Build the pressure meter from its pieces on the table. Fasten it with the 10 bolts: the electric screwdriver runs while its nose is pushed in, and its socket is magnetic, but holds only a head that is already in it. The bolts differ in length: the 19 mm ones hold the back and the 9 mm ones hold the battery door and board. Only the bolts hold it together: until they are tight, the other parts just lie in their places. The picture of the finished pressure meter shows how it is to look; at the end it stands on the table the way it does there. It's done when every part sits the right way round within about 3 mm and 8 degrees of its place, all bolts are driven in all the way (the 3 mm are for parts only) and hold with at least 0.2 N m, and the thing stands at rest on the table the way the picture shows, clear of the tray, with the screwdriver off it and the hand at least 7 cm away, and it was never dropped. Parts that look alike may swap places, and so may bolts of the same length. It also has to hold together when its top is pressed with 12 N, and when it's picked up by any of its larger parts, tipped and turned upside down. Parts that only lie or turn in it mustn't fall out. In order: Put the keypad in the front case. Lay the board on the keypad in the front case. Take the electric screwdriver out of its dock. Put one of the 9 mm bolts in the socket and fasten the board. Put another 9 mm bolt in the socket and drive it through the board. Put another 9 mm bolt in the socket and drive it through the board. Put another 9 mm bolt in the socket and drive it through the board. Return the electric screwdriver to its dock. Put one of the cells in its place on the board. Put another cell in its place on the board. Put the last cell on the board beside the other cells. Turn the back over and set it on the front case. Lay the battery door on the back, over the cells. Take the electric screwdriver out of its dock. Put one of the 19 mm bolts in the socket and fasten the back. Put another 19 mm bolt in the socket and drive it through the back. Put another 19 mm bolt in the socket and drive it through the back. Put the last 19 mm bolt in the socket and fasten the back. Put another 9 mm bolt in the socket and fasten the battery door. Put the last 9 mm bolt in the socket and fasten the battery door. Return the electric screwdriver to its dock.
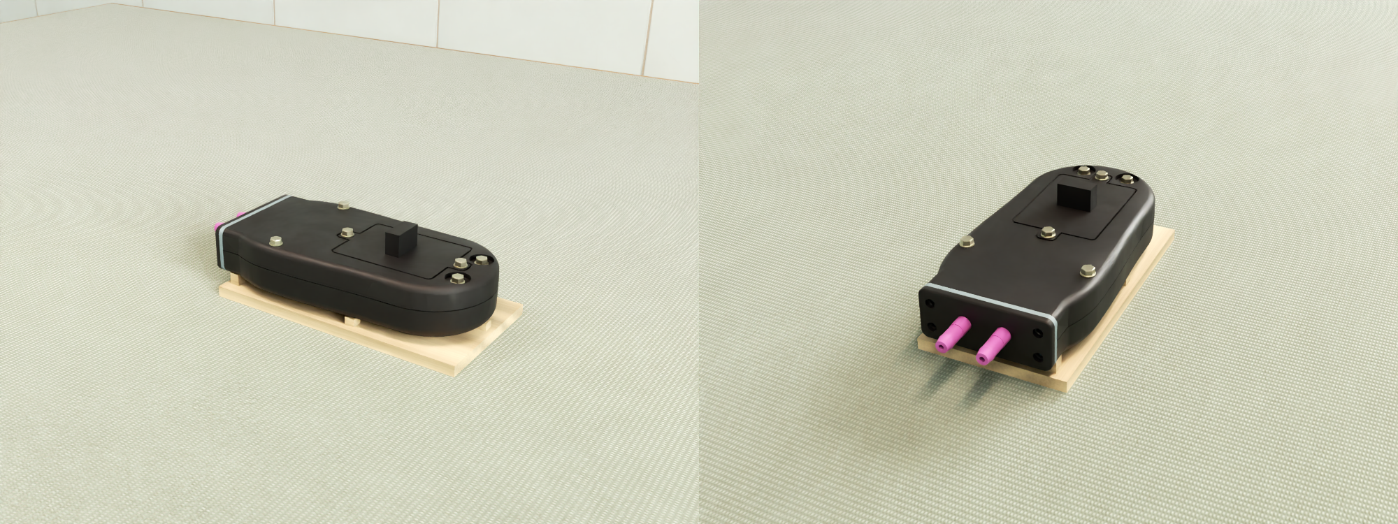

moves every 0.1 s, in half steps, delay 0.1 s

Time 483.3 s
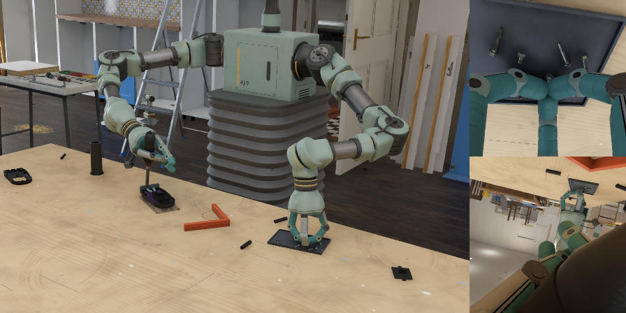C517 R454636666566543438574477563027t500527635i513513656m482509656e400583766 L551671618507599489597496526000t500508631i507496631m494497631e608607659

Rt504509493m503494498 L489448508504526501500
Rt504509493 L482458512507544503500
Rt504510491m500496499 L472470516509564504500
Rt504510491 L467482519511578506500
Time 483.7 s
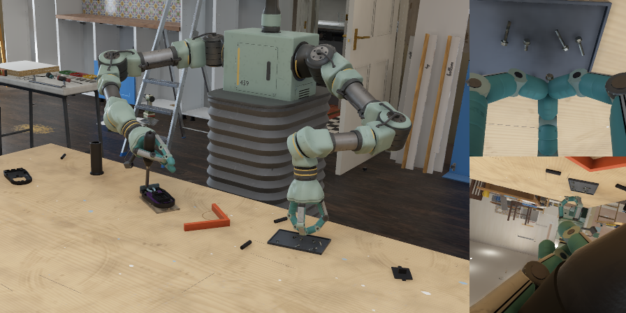C517 R454636666566543438574477563023t500524638i513513656m486507655e400583766 L548665620504599490600497508000t500508631i507496631m494497631e609603658

Rt504510491i499495499 L463486521513588506500
Rt504509492m500496500 L462488524514592508500
Rt504509492 L460488524514594508500
Rt504509492m499496500 L460488524512594510500
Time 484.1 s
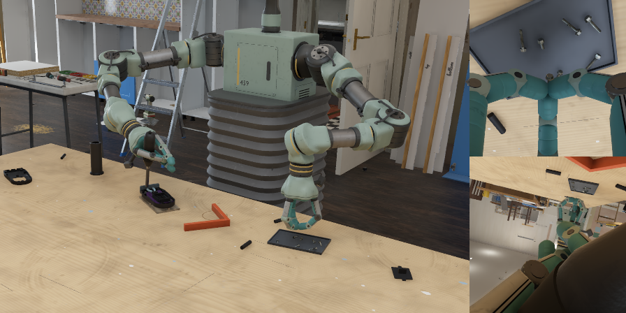C517 R454636666566543438574477563025t500527634i512512655m485508656e400583766 L542664623497600498590502456000t500508631i507496631m494497631e607601656

Rt504509493 L460488524509594513500i494505495
Rt504508493m500496499 L462488524505594515500
Rt504509492 L462488524503594518500
Rt504509491 L462488524503594518500
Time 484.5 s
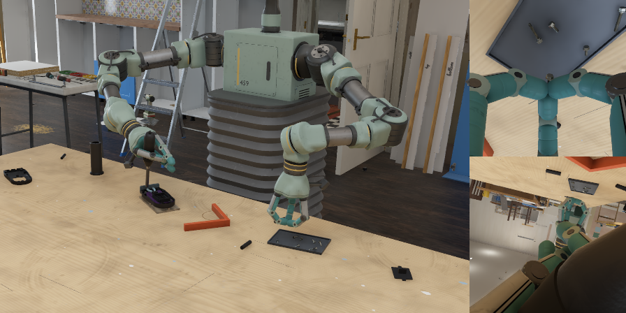C517 R454636666566543438574477563024t500527635i512512655m485508655e400583766 L536662626491600504563509423000t500508631i507496631m494497631e605600655

Rt504509492i501496500 L462488524504594520500i494506495
Rt504508493 L462490524502594520500
Rt504508493m500497500 L460490522500594522500
Rt504509493i501496500 L460488522496594523500
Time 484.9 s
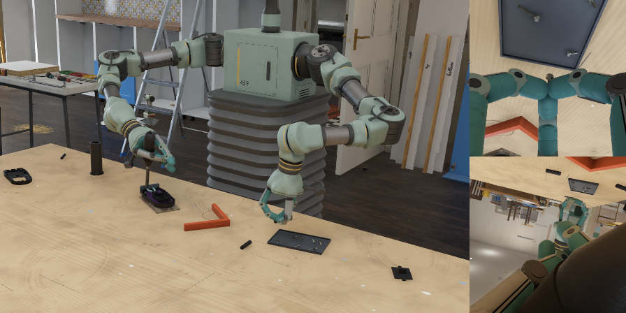C517 R454636666566543438574477563025t500527634i513512655m485508655e400583766 L530661630485598511517514402000t500508631i507496631m494497631e603599653

Rt504509493m499497500 L460488522495592525500
Rt504509492 L460488524493592528500
Rt504510491 L462488524494590530500
Rt504510491 L462490524494590532500
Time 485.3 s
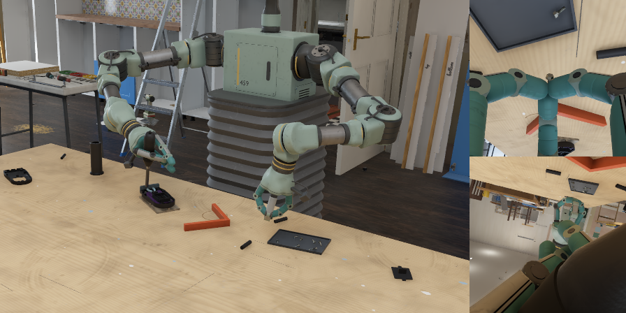C517 R454636666566543438574477563026t500526636i514512655m485508656e400583766 L524660633479596518468510406000t500508631i507496631m494497631e600598652

Rt504509492i499496500 L461490522492590532500t500496499
Rt504509492 L461490522490590533500
Rt504509492 L461488522487588535500
Rt504509493 L461490522485588538500t500496497
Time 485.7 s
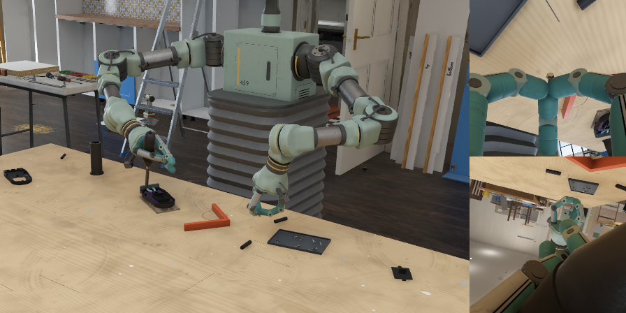C517 R454636666566543438574477563028t500527634i515514656m484508656e400583766 L517659636473593525428497431000t500509632i507497630m494497631e597598651

Rt504508493i496494498m500495499 L462490524483586540500t500497498i497501500m503501499
Rt504510491i495493498 L462490524482586542500
R505490503498496500500t504510491i497494499 L462488524482584542500
R511478506491490496500t504509492i500496500m500496500 L461488522482584542500t500496497i496502498m504502497
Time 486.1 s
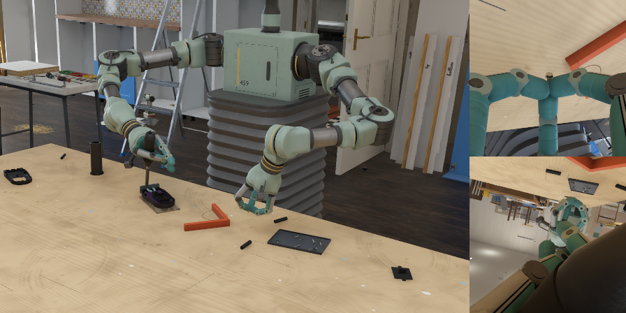C517 R454636666566542438574477564025t500527635i513513656m485508655e400583766 L511657640466588532407472476000t500509633i506497631m494497632e595599651

R522464508484480491500t504508493i501496500m500496500 L461490522480584543500t500495497m505502497
R533452512479472488500t504509492i498495499m500496500 L461490522478582545500t500494496i495503497m506503496
R540442515475466485500t504509492i498495499 L462492524475580550500i494503497
R546438517472464483500t504509492i498495499m500496499 L464490523475578550500t500493495i493504496m507504495
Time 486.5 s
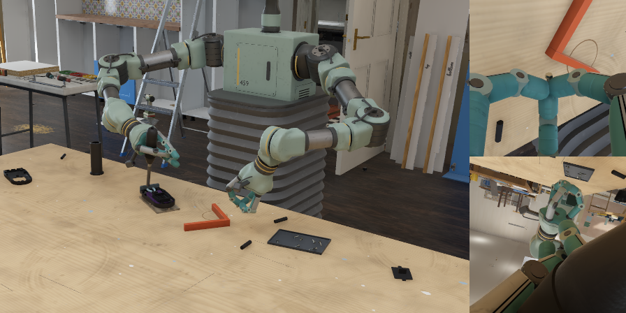C517 R458630667575533443564480574027t500527635i513513656m484509656e400587766 L505656643461584537413453515000t500508633i506497631m494497631e592600651

R550434517470464481500t504509493i500495499m501495499 L464492523474576552500
R552434516470464481500t504509493i499495499m500496499e519530472 L462490524474576552500
R552434516470462481500t504509492i500496499m500495499 L461492522474576552500
R550434517470462481500t504510491 L460490522472574554500
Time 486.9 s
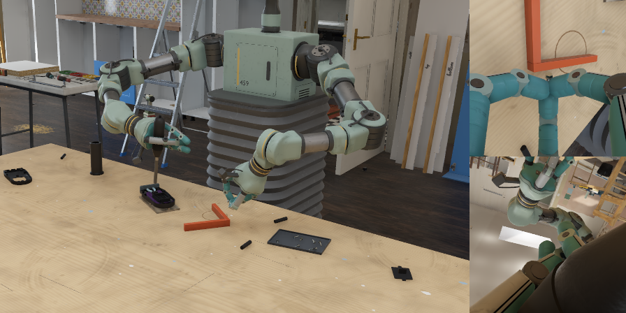C517 R466620669588517455547487587023t500524638i512513656m485508655e403592763 L499655646455579543442438553000t500508633i506497631m494497632e589602651

R550434517470462481500t504510491i501496499 L460490522470572555500
R548434517470464481500t504510491i501496498m500496500 L462490524466570558500
R550436517470462481500t504509492i502496498 L464490523465568560500
R550434515470462481500t504509492i503496498 L462490526465568562500
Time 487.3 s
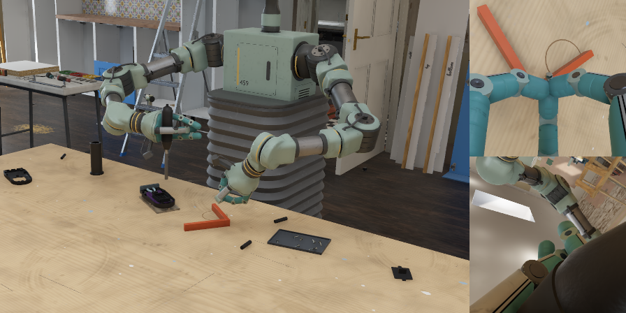C517 R474609672597500474526499597024t500527634i511511654m484508656e406595757 L492654650450571549491440579000t500508633i506497631m494497632e586605651

R549434513470462481500t504508493i501496497 L461490528467566560500
R552436514470462481500t504508493i501497498m500497499 L454490534467564560500
R549446513472466483500t504508493i503498500 L446488545471554550500
R545466512477472486500t504508493i502498501m501497499 L438486559480538534500
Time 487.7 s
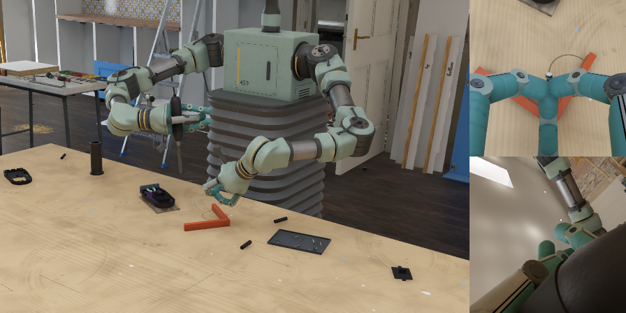C517 R481601674599489492509511599024t500528634i511510652m485508655e413597748 L486653654447565554530455584000t500508633i506497631m494497632e582608652

R534488506484480491500t504508493m500497500 L439484565489520518500
R523510504t504508493m501496500 L448486557
R514520499496494499500t504508493i500498501m500496500 L462490544
R506516501t504508493i501499501
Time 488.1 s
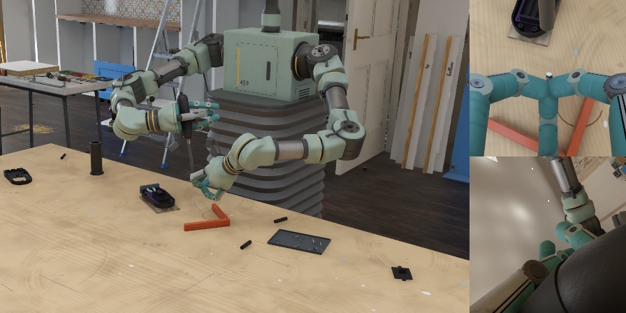C517 R485601675599484501501518598025t500527634i512510653m484508656e417599743 L478651662447563556541462583000t500508633i506497631m494497632e576610652

R504508501t504508493i500498501m499497500
R503502504498500502500t504508493i498497500 L497496507
R501498504t504508493i499498500m499497500
Rt504508493i498498500m501496499
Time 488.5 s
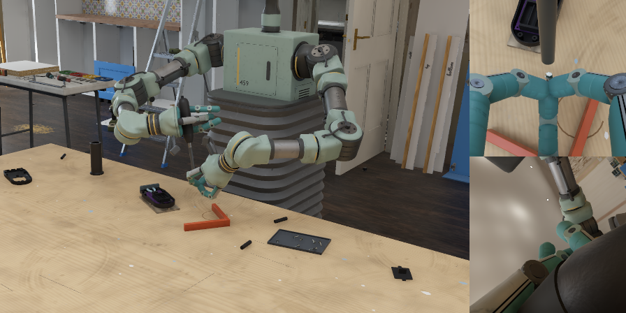C517 R486603674599484502501518598027t500527634i512512654m481510657e418600743 L476651664446563556541461583000t500508633i506497631m494497632e575610652

Rt504508493i499497500
Rt504508493i499497500
Rt504508493i500497500m502495498
Rt504508493m503495498
Rt504508493i500497500
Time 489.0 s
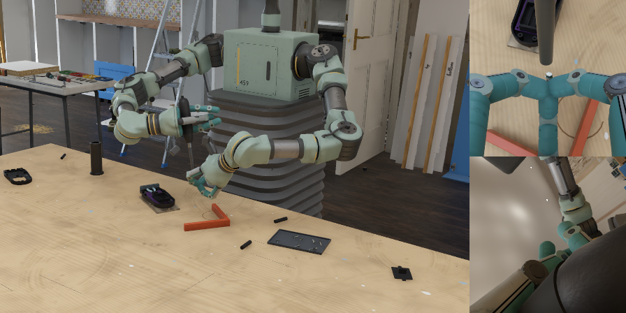C517 R486603674599484502501518598024t500527634i514513656m487507654e418600743 L476651664446563556541461583000t500508633i506497631m494497632e575610652

Rt504508493m503495498
Rt504508493
Rt504508493
Rt504508493
Rt504508493m500497500
Rt504508493i498496500
Rt504508493i498495500m499497501
Rt504508493
Rt504508493i496494499m498497501
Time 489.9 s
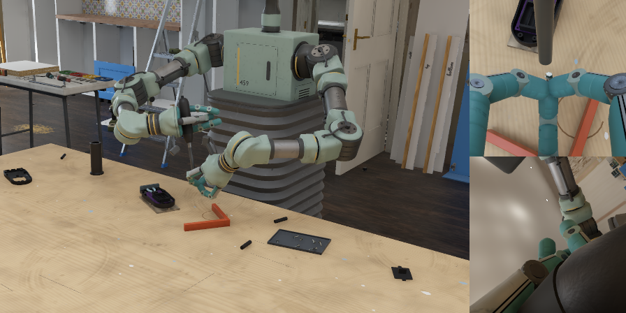C517 R486603674599484502501518598026t500527634i515514656m487507655e418600743 L476651664446563556541461583000t500508633i506497631m494497632e575610652

Rt504509493i493492498m497498501
Rt504509493m497498500
Rt504509492i494492497m501496499
Rt504510491i494492497m505493498
